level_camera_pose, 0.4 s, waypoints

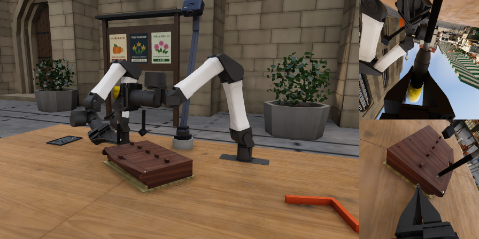R -258 294 1053, 57 56 -60, -20 -61 -77, 2. L -237 142 979, -84 -2 54, -54 -2 -84, 29. Camera 368, 0 19 98, 100 -1 0
R435574513557556440480439423002 L441535495416498554446498416029

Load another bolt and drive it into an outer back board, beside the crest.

R435574513557556440480439423000 L440537495416499554446499416024
